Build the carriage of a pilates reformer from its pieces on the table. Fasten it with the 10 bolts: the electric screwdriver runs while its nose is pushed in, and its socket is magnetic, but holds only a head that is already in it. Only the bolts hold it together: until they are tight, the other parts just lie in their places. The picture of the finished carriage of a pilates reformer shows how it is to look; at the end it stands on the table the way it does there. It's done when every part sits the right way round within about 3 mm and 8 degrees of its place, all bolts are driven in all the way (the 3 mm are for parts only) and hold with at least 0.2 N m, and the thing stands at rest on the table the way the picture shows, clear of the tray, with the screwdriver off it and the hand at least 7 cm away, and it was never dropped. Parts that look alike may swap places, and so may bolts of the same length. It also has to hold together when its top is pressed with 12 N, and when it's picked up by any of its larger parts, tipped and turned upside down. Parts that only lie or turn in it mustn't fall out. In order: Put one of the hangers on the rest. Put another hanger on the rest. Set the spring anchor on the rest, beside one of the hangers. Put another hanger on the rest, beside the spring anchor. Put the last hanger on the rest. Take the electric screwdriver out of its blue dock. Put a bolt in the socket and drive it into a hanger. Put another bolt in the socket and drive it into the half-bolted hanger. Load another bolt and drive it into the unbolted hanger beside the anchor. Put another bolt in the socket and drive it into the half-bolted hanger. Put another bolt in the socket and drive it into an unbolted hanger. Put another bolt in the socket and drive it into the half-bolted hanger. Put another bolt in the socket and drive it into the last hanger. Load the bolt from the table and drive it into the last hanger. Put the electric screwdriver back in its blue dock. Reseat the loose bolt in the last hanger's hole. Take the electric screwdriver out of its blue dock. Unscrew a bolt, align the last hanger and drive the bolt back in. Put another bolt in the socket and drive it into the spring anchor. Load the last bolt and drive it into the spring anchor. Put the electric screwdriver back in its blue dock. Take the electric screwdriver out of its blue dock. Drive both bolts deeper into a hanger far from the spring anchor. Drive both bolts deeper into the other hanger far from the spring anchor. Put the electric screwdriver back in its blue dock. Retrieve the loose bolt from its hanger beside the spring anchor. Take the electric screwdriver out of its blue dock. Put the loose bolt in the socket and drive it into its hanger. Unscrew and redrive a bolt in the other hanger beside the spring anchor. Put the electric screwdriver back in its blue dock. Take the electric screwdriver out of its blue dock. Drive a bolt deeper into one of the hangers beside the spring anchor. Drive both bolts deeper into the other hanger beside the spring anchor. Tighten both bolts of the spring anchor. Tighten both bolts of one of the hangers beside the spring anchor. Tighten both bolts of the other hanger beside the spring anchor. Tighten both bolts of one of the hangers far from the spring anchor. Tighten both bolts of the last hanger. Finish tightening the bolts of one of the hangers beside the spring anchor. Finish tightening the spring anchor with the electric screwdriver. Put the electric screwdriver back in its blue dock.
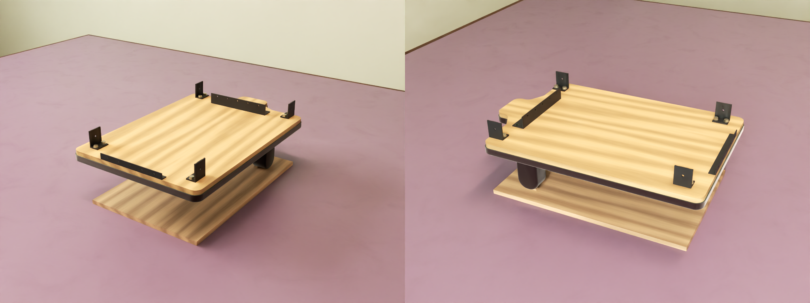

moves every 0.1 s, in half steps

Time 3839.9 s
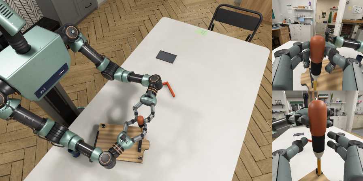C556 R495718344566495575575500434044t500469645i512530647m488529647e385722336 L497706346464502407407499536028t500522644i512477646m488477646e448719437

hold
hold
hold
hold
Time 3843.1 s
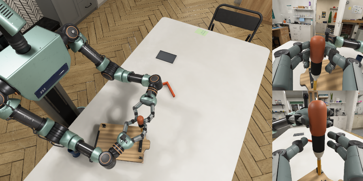C556 R495718344566495575575500434044t500469645i512530647m488529647e385722336 L497706346464502407407499536027t500522644i512478646m488477646e448719437

hold
hold
hold
hold
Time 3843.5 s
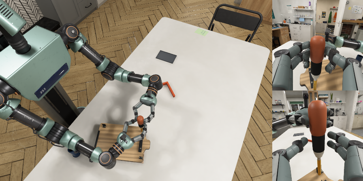C556 R495718344566495575575500434044t500469645i512530647m488529647e385722336 L497706346464502407407499536027t500522644i512478646m488477646e448719437

hold
hold
hold
hold
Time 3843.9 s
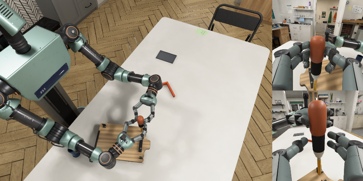C556 R495718344566495575575500434044t500469645i512530647m488529647e385722336 L497706346464502407407499536027t500522644i512478646m488477646e448719437

hold
hold
hold
hold
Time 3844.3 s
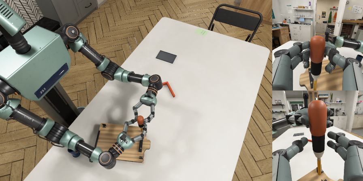C556 R495718344566495575575500434044t500469645i512530647m488529647e385722336 L497706346464502407407499536027t500522644i512478646m488477646e448719437

hold
hold
hold
hold
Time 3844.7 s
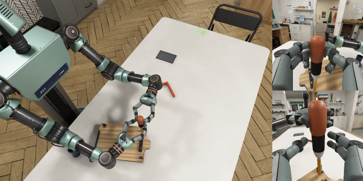C556 R495718344566495575575500434044t500469645i512530647m488529647e385722336 L497706346464502407407499536027t500522644i512478646m488477646e448719437

hold
hold
hold
hold
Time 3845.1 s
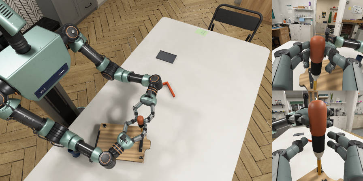C556 R495718344566495575575500434044t500469645i512530647m488529647e385722336 L497706346464502407407499536027t500522644i512478646m488477646e448719437

hold
hold
hold
hold
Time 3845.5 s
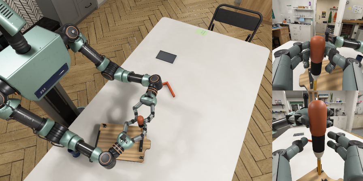C556 R495718344566495575575500434044t500469645i512530647m488529647e385722336 L497706346464502407407499536027t500522644i512478646m488477646e448719437

hold
hold
hold
hold
